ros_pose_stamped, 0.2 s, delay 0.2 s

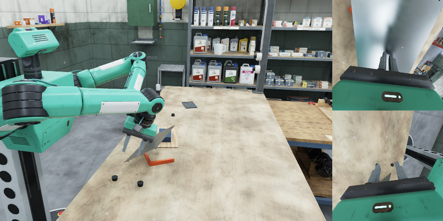R 551 -170 251, -36 2 -93, -91 -23 35, 44. L 534 140 140, 53 -10 -84, 84 -2 54, 7. Base. Camera 850 -976 720, -19 92 -35, 98 21 0
right_pose: {position: {x: 0.5512, y: -0.1695, z: 0.2510}, orientation: {x: 0.769, y: -0.612, z: -0.150, w: 0.108}}
right_gripper: {position: 0.0436}
left_pose: {position: {x: 0.5338, y: 0.1401, z: 0.1400}, orientation: {x: 0.697, y: 0.660, z: 0.165, w: 0.228}}
left_gripper: {position: 0.0075}
base: {forward: 0.0000, left: 0.0000, turn_left: 0.000}

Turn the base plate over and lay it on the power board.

right_pose: {position: {x: 0.5289, y: -0.1466, z: 0.2202}, orientation: {x: 0.854, y: -0.493, z: -0.133, w: 0.096}}
left_pose: {position: {x: 0.5356, y: 0.2348, z: 0.1248}, orientation: {x: 0.684, y: 0.701, z: 0.120, w: 0.163}}
left_gripper: {position: 0.0000}
base: {forward: 0.0000, left: -0.0001, turn_left: 0.000}
